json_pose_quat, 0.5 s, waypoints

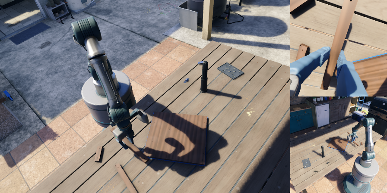R 467 -182 818, -1 0 -100, 1 100 0, 24. Base. Camera 1044 -436 1770, -57 40 -72, 69 71 -15
{"arm": {"position": [0.467, -0.182, 0.818], "rotation": [0.007, -0.007, -1.000, 0.001], "gripper": 0.024}, "base": [0.000, 0.000, 0.000]}

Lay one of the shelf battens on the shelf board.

{"arm": {"position": [0.476, 0.007, 0.816], "rotation": [0.005, 0.208, -0.978, -0.002], "gripper": 0.000}}
